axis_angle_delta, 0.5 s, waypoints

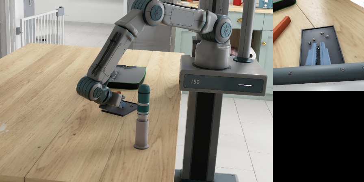R 325 -350 21, -78 39 -48, 46 89 -1, 6. Base. Camera 1964 -151 581, -95 -8 -29, -10 99 4

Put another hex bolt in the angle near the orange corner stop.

position: -2.1 -1.0 4.1; rotation: -0.15 -0.97 0.20 6.7; gripper: 0.0
base: 0.0 0.0 0.0
